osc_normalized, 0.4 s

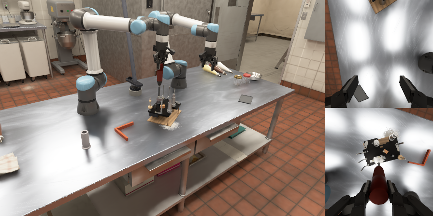R 348 -26 340, -1 -2 -100, 26 -97 2, 37. L 416 352 281, 0 0 -100, -100 1 0, 85. Camera 1461 -911 775, -68 56 -46, 62 79 4

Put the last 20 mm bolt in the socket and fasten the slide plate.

[-0.001, 0.000, -0.012, 0.000, 0.000, 0.000, 0.99, 0.000, 0.000, 0.000, 0.000, 0.000, 0.000, -1.00]
